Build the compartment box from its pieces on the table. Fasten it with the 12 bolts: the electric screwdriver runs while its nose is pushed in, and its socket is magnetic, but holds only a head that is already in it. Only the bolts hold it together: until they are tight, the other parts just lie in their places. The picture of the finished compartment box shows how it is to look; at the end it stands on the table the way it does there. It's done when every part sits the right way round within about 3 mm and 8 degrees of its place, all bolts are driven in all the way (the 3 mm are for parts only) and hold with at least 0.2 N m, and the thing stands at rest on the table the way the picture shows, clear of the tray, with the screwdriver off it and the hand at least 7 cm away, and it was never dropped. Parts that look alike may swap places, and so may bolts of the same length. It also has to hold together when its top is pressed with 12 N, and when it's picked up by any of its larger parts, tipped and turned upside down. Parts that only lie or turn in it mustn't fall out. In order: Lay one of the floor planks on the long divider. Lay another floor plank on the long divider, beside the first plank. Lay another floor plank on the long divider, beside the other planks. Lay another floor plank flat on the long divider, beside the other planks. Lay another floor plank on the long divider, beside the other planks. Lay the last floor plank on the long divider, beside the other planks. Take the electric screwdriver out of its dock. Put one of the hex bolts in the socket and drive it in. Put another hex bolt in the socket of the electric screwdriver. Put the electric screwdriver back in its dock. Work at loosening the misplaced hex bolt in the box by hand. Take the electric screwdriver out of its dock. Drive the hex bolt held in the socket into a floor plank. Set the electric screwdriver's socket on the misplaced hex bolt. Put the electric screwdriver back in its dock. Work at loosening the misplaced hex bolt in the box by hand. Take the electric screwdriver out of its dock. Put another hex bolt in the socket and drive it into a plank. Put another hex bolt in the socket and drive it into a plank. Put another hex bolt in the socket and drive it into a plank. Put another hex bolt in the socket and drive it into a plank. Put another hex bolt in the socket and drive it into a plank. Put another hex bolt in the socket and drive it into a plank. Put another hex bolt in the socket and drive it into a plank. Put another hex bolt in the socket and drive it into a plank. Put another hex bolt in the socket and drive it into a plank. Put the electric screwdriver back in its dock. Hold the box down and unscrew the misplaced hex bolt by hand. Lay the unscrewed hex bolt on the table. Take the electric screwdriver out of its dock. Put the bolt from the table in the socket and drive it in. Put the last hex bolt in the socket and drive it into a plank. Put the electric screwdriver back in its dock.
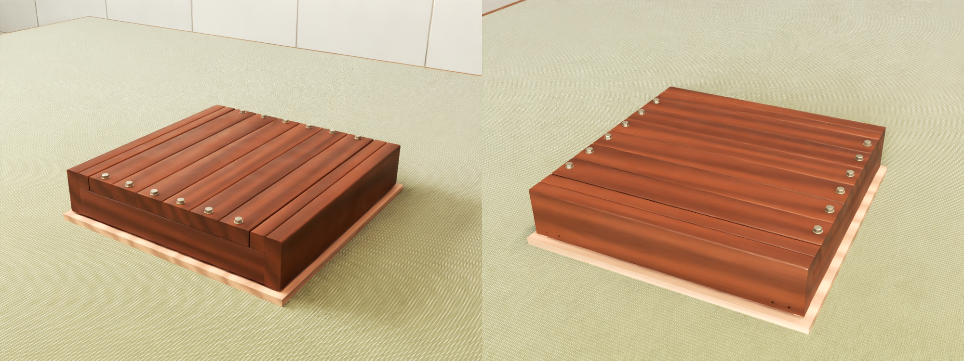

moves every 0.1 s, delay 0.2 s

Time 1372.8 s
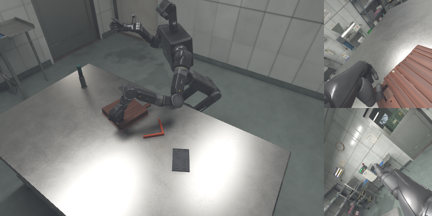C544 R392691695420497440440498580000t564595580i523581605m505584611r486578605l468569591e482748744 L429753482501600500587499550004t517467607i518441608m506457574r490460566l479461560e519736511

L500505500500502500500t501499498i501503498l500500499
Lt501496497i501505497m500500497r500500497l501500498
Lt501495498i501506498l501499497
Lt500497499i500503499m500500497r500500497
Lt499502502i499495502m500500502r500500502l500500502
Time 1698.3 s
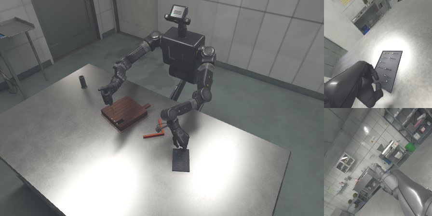C544 R430698471544499410410499456000t565595580i522548574m505546574r488544573l470550575e427720600 L526763438500600500429500571000t518464606i519442608m506456574r490460565l479461559e563724512

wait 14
L499498500
L497498499
L496498497
L496499497
L497499498
hold
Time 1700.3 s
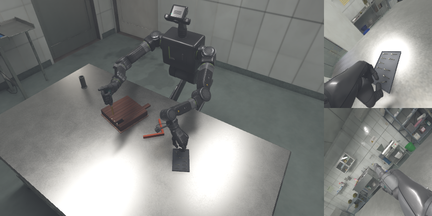C544 R430698471544499410410499456000t565595580i522548574m505546574r488544573l470550575e427720600 L524763437500600500430500571000t517464606i519442608m506457574r490460566l479461560e561723512

hold
hold
hold
hold
L501501501
L501504501
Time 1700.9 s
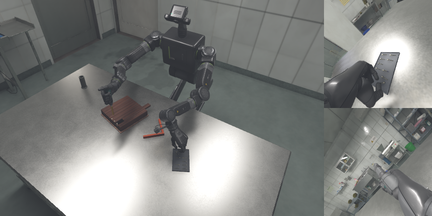C544 R430698471544499410410499456000t565595580i522548574m505546574r488544573l470550575e427720600 L523763436500600500430500571000t517464606i519442608m506457574r490460566l479461560e559722512

L501507502
L500508502
L500507502
L500506501
L501504501
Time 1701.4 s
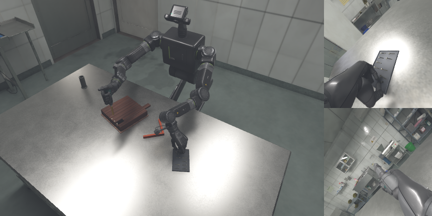C544 R430698471544499410410499456000t565595580i522548574m505546574r488544573l470550575e427720600 L523766436500600500430500571000t517464606i519442608m506457574r490460566l479461560e559723513

hold
L501500502
hold
hold
L500499501
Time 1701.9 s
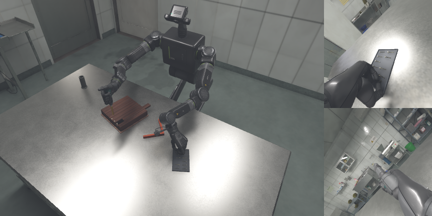C544 R430698471544499410410499456000t565595580i522548574m505546574r488544573l470550575e427720600 L524768436500600500430500571000t517464606i519442608m506457574r490460566l479461560e559724513

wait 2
Li499500500e493505505
Lt500496500i500504500
Li500505500
Li501505500
Lt500497500i501505500
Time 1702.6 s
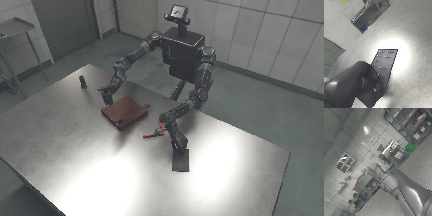C544 R430698471544499410410499456000t565595580i522548574m505546574r488544573l470550575e427720600 L523769436500600500430500571000t518463606i518442608m506457574r490460566l479461560e557726514

Lt500497500
Lt500501499i500501499
Lt500498498i500503498m500500499r500500499l500500499
Lt501496497i501505497m500500497r500500497l500500497
Lt501494497i501505497l501500497
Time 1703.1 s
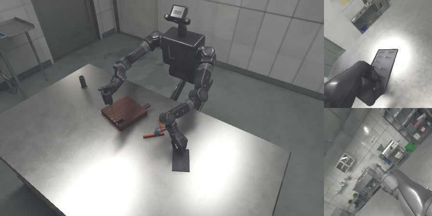C544 R430698471544499410410499456000t565595580i522548574m505546574r488544573l470550575e427720600 L524768436500600500430500571000t517460607i519447609m506457574r490460566l479461560e557726514

Lm500500497r500500497
Li501506496m500500497r500500497l501499497
Li501505497m500500497
L501496501t501495498m500500497r500500497l500500498
L501494501m500500497r500499497l500500498
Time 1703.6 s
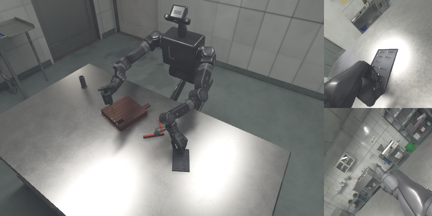C544 R430698471544499410410499456000t565595580i522548574m505546574r488544573l470550575e427720600 L523768436500600500430500571000t518460606i519448608m506456570r490460562l479461556e557726514

L501491501t500496498i500504497m500500497l500500498
L501490502m500500497r500499498l500499498
L501491502
Li501504498m500499498r500499499l500499499
hold
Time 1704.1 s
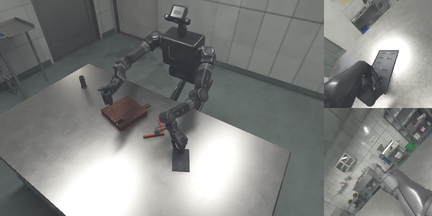C544 R430698471544499410410499456000t565595580i522548574m505546574r488544573l470550575e427720600 L524766436500600500430500571000t517460606i519448608m507456565r490459558l479460552e558725514

Lt501497499r499499499
hold
hold
Lm500500501r500499500
hold
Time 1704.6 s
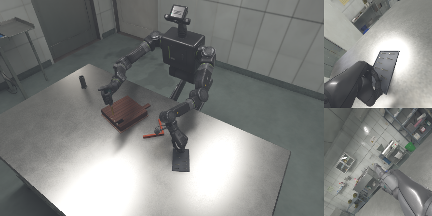C544 R430698471544499410410499456000t565595580i522548574m505546574r488544573l470550575e427720600 L524765436500600500430500571000t518460606i519448608m507455563r490458557l479459551e558725514

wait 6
R499497502 L500494501
R497495503501501498500 L500486501
R495493504501501497500 L498478503499500501500
R495492504501501497500 L496475505498501502500
R494491504502501497500 L490476509497502503500
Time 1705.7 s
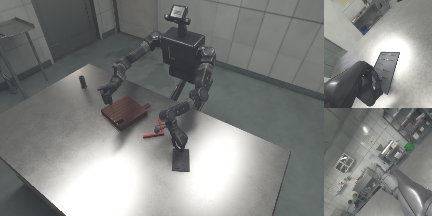C544 R429697472544499410410501456000t565595580i522548574m505546574r488544573l470550575e427720600 L524762436500600500430500571000t518460606i519448608m507455564r490457557l479459551e558724513

R494490504502502496500 L483477515496502505500
R493489504502502496500 L476481521494503508500
R491490505502502495500 L470485527492504510500
R490489505502502495500 L465490531491505511500
R490489505502503495500e496490501 L462492532490505512500e498519511
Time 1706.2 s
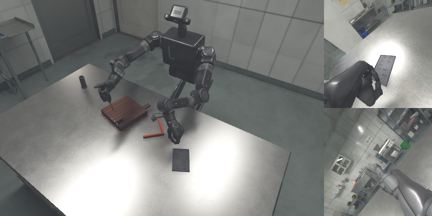C544 R426693473541498409409508459000t565595580i522548574m505546574r488544573l470550575e425717601 L515751443490599492433499574000t518460606i519448608m507455564r490457557l479459551e559726514

R490488505502503495500 L462493533490505513500
R490489506502503495500 L463494532490506513500
R490488506502502494500 L463494532490506512500
R489488506502502494500 L462494533490506513500
R489488506503503494500 L462492533490505513500e491513514
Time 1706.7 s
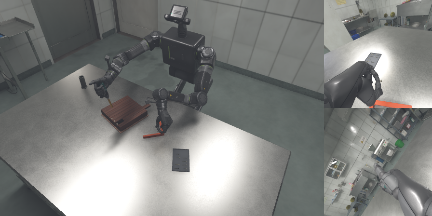C544 R420688475537497407409518464000t565595580i522548574m505546574r488544573l470550575e423713601 L494748458468592476440500580000t518460606i519448608m507455564r490457557l479459551e559737519

R490489506503503494500 L462492532490505513500
R490489506502503494500 L462492531490505512500
R489491507502503494500 L462494532490506512500
R489490507502503494500 L462493532490506513500e488509514
R490490506503503494500 L462493532489506513500
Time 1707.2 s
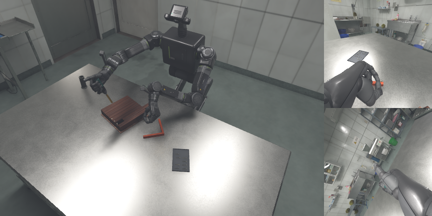C544 R414683478532496405410530469000t565595580i522548574m505546574r488544573l470550575e422709602 L473744474447577465448503585000t518460606i519448608m507455564r490457557l479459551e553744527

R491491505503502495500e498489501 L463493531489505513500
R492492505502502495500 L464495530490505513500
R493492505502502495500 L463494531490506513500e486505514
R494494505502502496500 L463493531490506513500
R495493505502502496500 L465493530490505512500e484498510
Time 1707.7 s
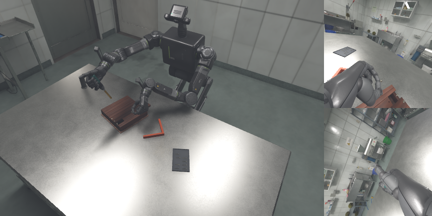C544 R408679480527497404412540474000t565595580i522548574m505546574r488544573l470550575e421705603 L452741489428555458455508589000t518460606i519448608m507455564r490457557l479459551e546749535

R495493505502502496500 L470494526491504510500e487491501
R496493504501502497500 L476494520493504509500e489486494
R498495503501501498500 L484496515495503507500e492486492
R499496502501501498500 L491498509
R499495502501501498500 L497498504499501501500e497495496
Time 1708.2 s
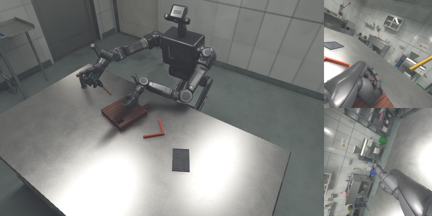C544 R405677482524497403414546478000t565595580i522548574m505546574r488544573l470550575e420702603 L435737502416534458460514591000t518460606i519448608m507455564r490457557l479459551e539746538

R499496501
R500497501501500499500
hold
hold
hold
